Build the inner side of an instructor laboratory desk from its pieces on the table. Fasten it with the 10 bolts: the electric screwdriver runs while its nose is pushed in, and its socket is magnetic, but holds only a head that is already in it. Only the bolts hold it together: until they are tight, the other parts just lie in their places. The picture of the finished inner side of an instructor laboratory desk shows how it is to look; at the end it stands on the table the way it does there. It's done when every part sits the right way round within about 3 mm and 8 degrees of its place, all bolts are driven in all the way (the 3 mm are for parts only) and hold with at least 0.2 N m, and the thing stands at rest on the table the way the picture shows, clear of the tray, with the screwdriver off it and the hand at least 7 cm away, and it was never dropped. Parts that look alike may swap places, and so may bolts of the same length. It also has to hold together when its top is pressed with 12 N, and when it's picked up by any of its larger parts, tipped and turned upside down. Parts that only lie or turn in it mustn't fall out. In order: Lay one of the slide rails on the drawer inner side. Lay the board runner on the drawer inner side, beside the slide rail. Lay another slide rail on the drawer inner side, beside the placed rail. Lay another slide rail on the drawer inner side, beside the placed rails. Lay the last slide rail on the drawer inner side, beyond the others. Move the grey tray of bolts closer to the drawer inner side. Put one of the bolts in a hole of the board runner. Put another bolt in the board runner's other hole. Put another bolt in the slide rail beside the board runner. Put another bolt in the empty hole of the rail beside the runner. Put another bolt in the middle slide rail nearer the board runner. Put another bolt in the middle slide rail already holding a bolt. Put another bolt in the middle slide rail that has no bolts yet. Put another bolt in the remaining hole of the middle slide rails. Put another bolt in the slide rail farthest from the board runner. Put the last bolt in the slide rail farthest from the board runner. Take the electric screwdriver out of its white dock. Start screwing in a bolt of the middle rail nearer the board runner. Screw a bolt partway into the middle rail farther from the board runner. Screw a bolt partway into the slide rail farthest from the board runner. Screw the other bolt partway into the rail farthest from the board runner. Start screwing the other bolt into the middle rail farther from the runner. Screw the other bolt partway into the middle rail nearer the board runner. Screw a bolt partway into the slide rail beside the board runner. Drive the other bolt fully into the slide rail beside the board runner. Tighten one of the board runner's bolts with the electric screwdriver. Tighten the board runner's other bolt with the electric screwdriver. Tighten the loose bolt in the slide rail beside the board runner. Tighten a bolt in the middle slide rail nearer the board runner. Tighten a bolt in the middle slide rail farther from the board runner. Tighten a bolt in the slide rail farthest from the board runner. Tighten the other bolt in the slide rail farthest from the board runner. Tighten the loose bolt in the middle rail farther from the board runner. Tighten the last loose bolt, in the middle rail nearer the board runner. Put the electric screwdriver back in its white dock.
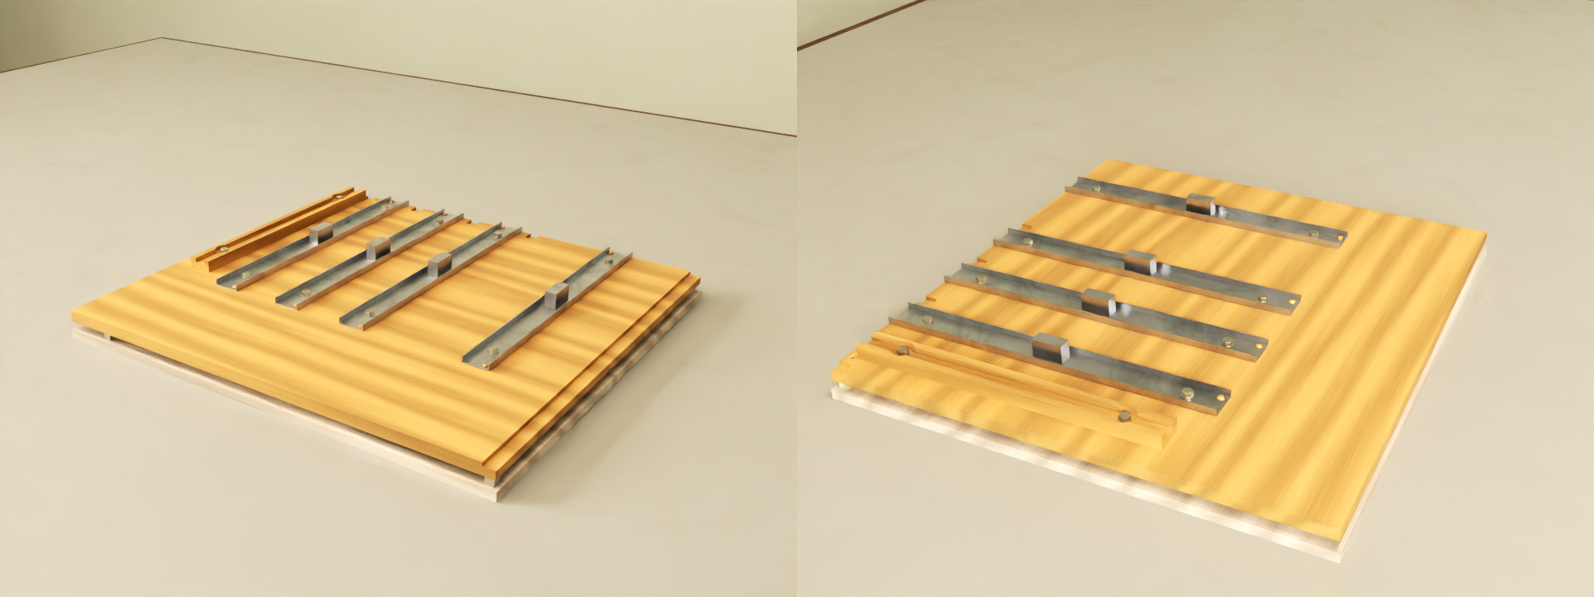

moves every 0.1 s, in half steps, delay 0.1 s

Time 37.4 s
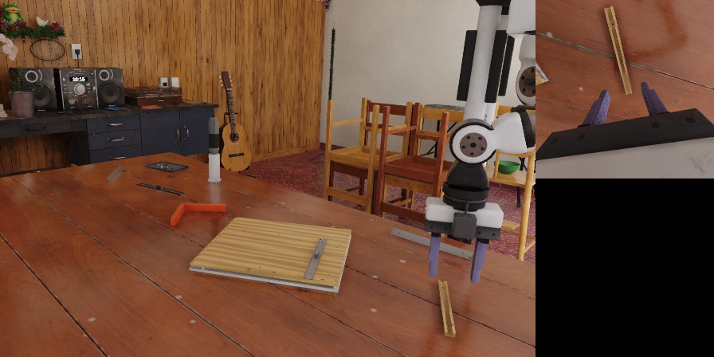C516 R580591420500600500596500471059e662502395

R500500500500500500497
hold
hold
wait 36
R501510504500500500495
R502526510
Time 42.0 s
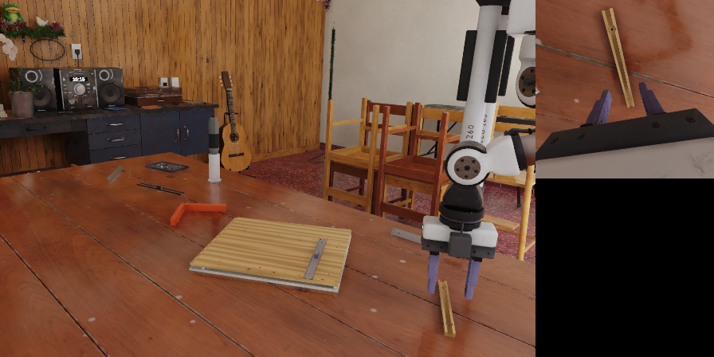C516 R582603423500600500596500471045e660512394

R500536504500500500504
R500522500500500500504
R500508500500500500504
R500504500500500500504
R498500501500500500505
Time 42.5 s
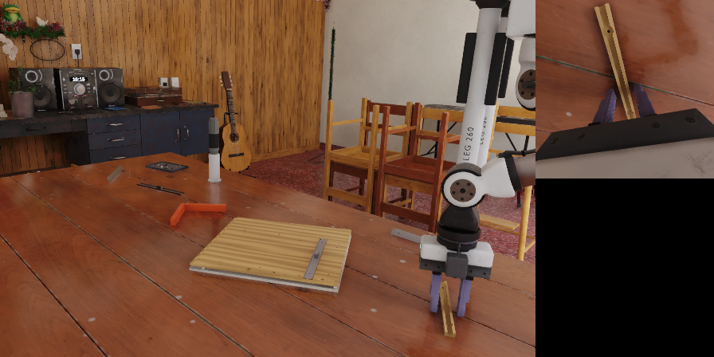C516 R582610424500600500596500470031e659514394

R500500500500500500504
R501500502500500500504
R500500500500500500504
R500500500500500500504
R500500500500500500504
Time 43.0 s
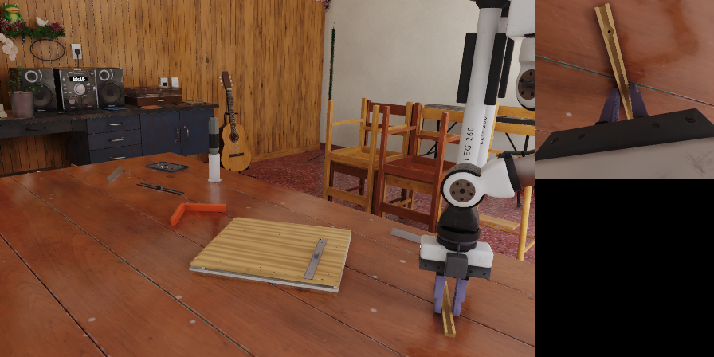C516 R582610424500600500596500470016e659514394

R500500500500500500504
hold
hold
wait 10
R500484500
R498462501
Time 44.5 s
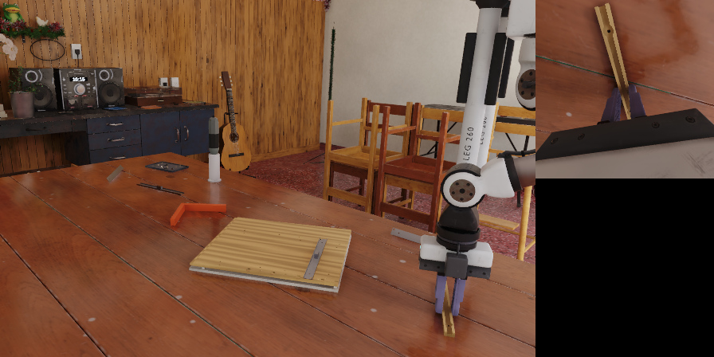C516 R582610424500600500596500470015e659514394

R485442512
R467432525
R444442543e436478495
R427462556500498500500
R419482563
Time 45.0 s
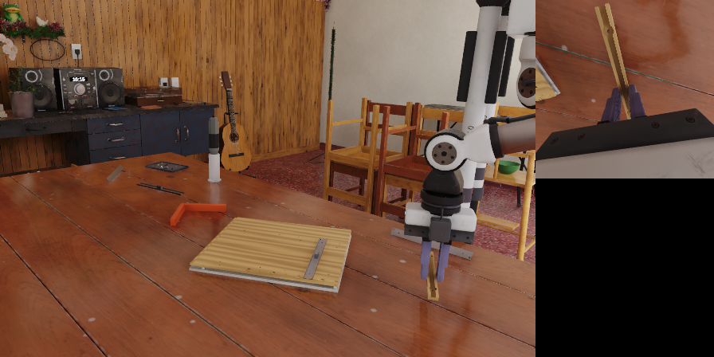C516 R571594432500600500596500471015e648508393

R418492566500498500500e393512507
R417492564
R415490564
R415492564500498500500e396508525
R418498566
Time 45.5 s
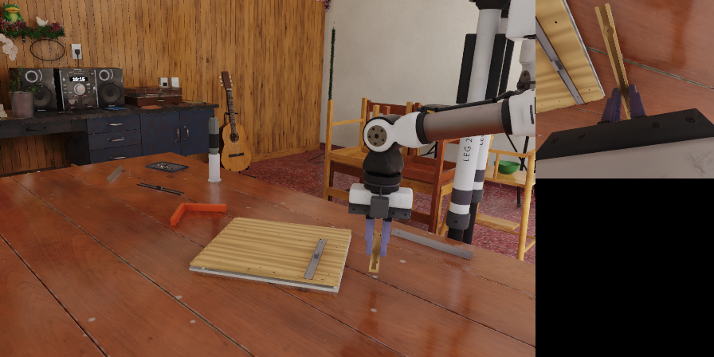C516 R550592450501600500596499472015e620511398

R427504560
R438512551e429516532
R455520534501498502500
R473528519
R490526508
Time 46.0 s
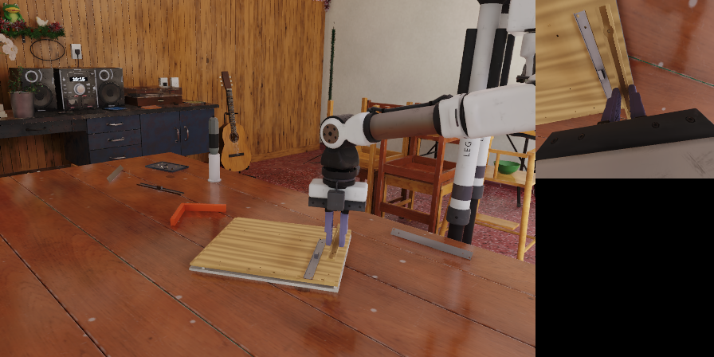C516 R536596461500600500596500474015e603515405

hold
hold
hold
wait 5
R500502500
R500514500
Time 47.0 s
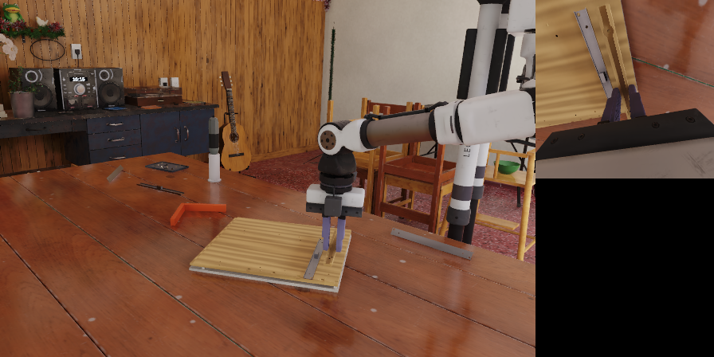C516 R535598462500600500596500473015e603516405

R500526500
R500528500500502500500
R500522500
R500516500
R500510500
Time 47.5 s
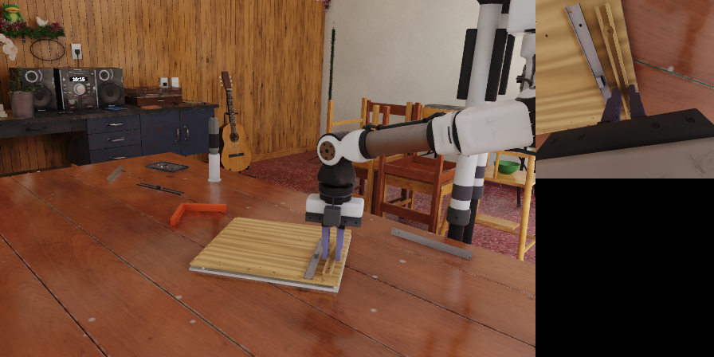C516 R535604462500600500596500473015e602520406

R500506500
R500504500
R500504500
R500504500
R500504500
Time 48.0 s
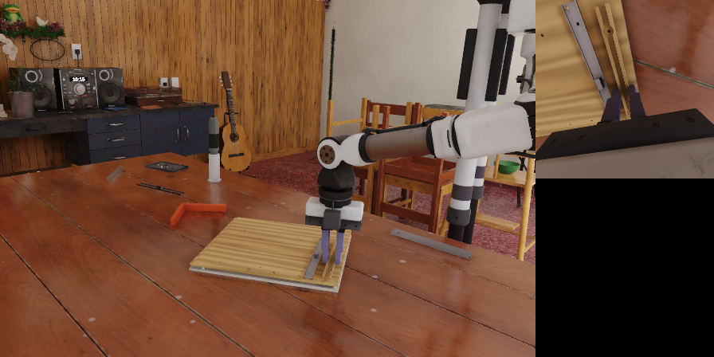C516 R535605462500600500596500473015e602521406

R500506500
hold
hold
hold
hold
hold
hold
R500504500500500500514
R500504500500500500513
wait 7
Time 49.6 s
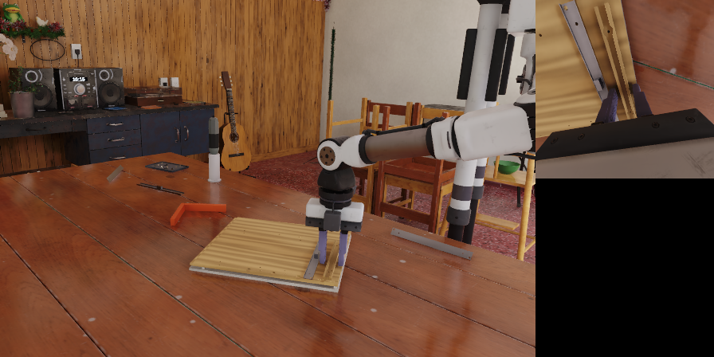C516 R536606462500600500596500473028e602521406

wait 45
R502488499
R502466499500498500500
R514448491500486500500e518466487
R539442474500464500500
R562452461500446500500
